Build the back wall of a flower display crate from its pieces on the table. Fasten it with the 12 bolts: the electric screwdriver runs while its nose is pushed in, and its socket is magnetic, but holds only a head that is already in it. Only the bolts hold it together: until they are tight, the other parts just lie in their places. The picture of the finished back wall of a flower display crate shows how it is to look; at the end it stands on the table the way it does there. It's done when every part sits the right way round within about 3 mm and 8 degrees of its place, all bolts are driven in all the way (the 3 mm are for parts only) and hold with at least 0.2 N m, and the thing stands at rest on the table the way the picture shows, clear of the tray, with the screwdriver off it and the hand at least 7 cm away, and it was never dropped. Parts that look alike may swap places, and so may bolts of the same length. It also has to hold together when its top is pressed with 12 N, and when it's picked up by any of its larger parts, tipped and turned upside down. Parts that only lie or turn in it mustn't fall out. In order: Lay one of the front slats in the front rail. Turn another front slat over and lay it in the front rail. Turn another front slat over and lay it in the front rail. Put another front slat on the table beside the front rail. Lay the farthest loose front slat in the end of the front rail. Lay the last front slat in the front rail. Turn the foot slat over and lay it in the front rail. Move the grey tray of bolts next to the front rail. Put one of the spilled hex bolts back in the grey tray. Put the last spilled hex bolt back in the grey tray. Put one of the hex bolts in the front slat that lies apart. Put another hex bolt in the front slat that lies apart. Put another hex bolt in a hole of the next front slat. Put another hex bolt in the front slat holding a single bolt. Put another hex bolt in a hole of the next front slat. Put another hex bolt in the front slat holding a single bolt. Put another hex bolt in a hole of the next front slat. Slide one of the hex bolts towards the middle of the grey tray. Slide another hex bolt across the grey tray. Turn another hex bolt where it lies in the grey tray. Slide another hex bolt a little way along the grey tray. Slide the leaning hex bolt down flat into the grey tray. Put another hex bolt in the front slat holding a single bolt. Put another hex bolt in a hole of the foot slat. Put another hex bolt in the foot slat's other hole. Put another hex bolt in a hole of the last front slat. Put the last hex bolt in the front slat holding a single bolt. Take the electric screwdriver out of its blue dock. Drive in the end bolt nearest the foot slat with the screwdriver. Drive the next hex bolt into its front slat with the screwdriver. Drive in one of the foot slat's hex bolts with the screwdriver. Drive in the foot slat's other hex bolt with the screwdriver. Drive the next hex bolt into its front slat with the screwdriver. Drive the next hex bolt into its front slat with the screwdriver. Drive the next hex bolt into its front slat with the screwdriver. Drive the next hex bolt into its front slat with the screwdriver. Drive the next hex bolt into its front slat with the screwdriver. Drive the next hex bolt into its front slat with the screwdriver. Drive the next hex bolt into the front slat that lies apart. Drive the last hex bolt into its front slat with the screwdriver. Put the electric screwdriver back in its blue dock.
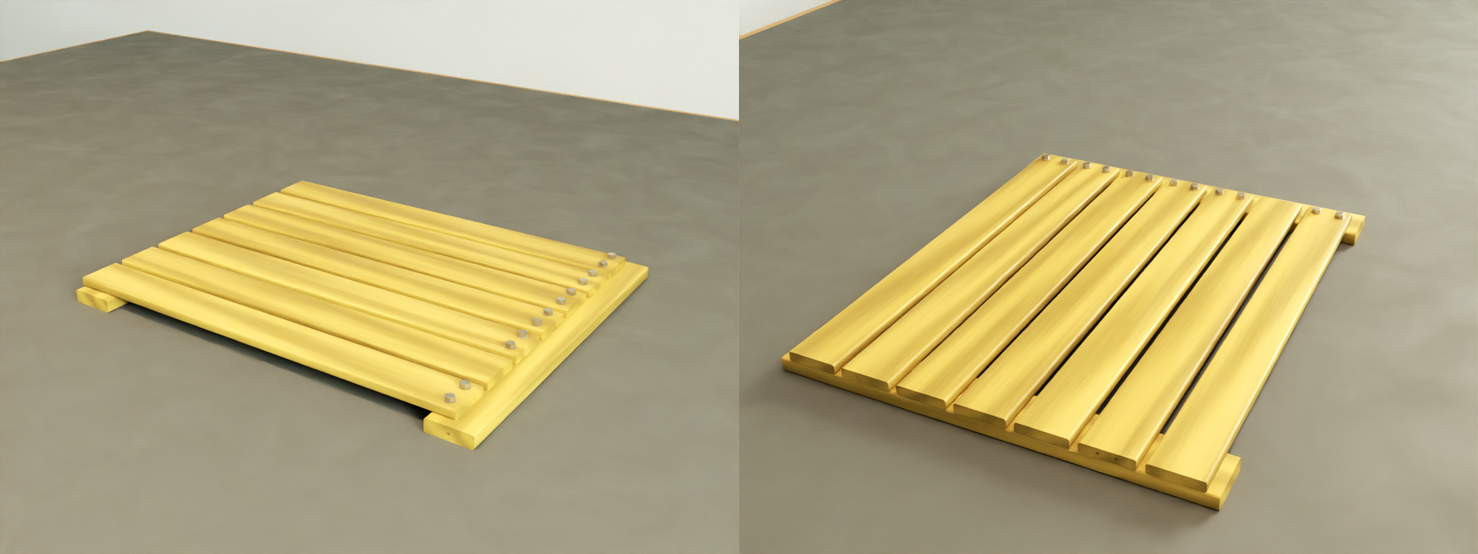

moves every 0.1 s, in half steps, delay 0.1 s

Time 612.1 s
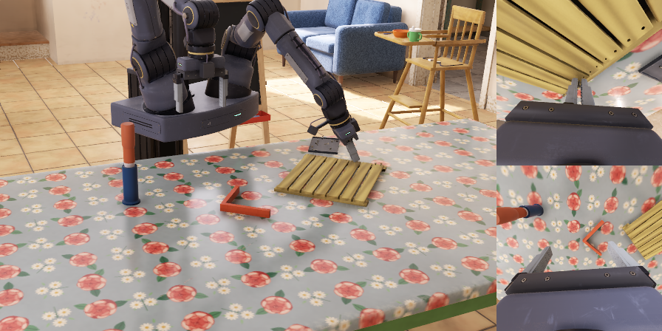C521 R472609636501600500587499549110e423522690 L586666702544590509484498599006e514560731

L499498502
hold
hold
hold
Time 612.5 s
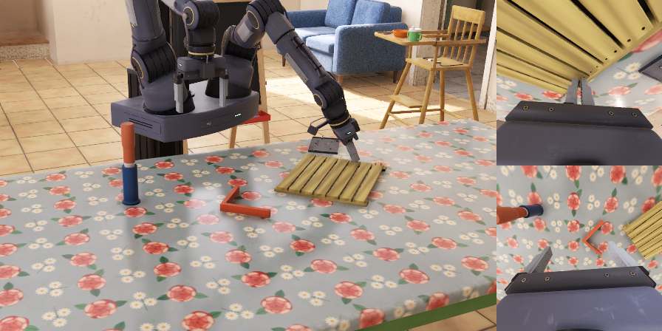C521 R473609636501600500587500549110e423522690 L586666702544590509484498599006e514560731

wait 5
L500498503
hold
L499500504
hold
L500500503
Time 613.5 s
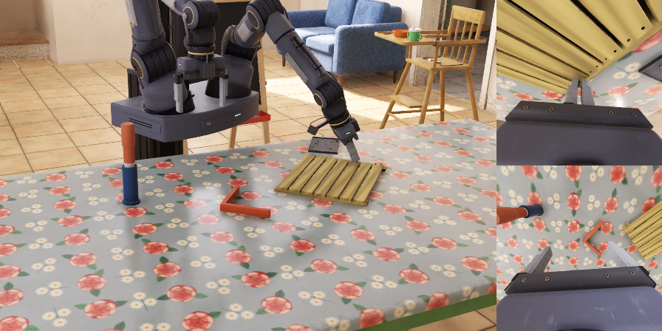C521 R472609636501600500587500549110e423522690 L586666702544590509484498599006e514560731

L500500503
hold
hold
L499502502
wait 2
L499504502
L499508502
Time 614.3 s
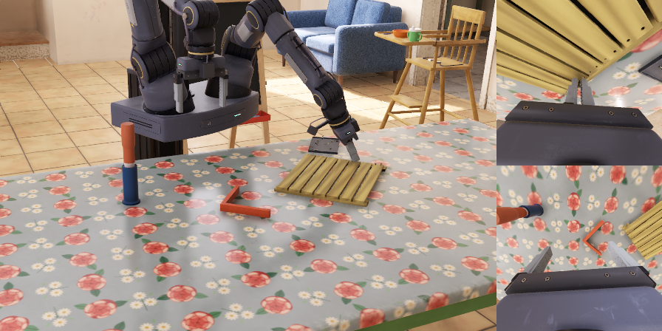C521 R472609636501600500587499549110e423522690 L586666702544589509484498599006e514560731

L499512502
L500498503
L499498504
L500498503
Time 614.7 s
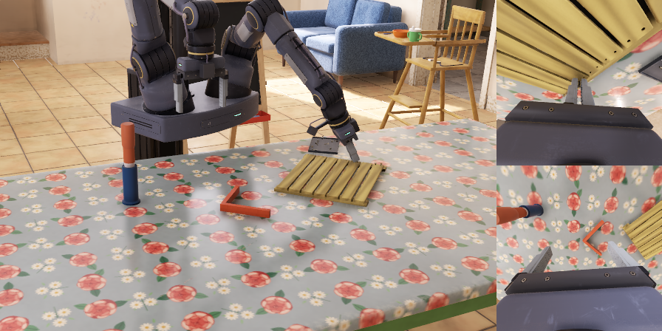C521 R473610636501600500587500549110e423522690 L586666702544589509484498599006e513560731

hold
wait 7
L499502502
hold
L502502501
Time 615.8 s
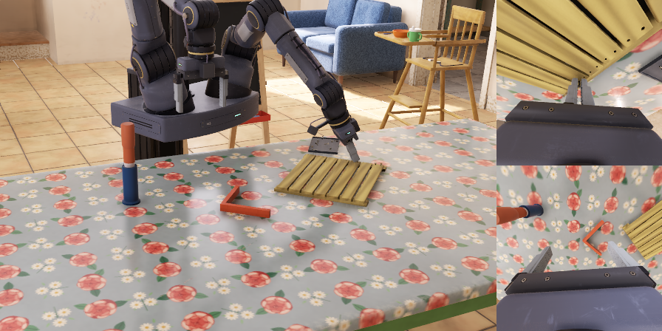C521 R472609636501600500587500549110e423522690 L586666702544590509484498599006e514560731

hold
L500502503
L498502503
hold
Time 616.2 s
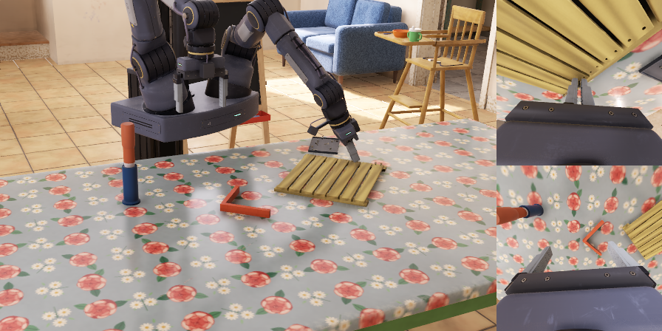C521 R472609636501600500587499549110e423522690 L586666702544589509484498599006e514560731

hold
L496502502
hold
L499502502
hold
L502502501
hold
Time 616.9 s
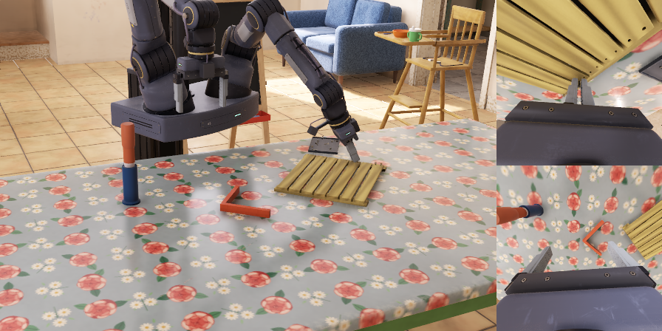C521 R472609636501600500587499549110e423522690 L586666702544589509484498599006e514560731

L500502503
L498504503
L499508504
L499512504
